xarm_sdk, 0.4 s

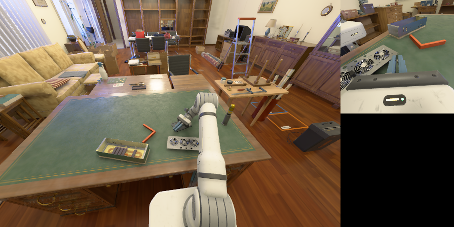R 560 35 54, -53 80 -29, 83 56 1, 6. Base. Camera 7 140 709, 74 -9 -66, -12 -99 0
arm.set_servo_cartesian([560.1, 34.6, 53.5, 177.9, -73.2, 125.8])
arm.set_gripper_position(49)
base.move(0.0, 0.0, 0.0)

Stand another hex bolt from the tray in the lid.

arm.set_servo_cartesian([540.2, 64.6, 50.2, 177.9, -73.1, 125.8])
arm.set_gripper_position(52)
base.move(-0.1, 0.0, 0.0)
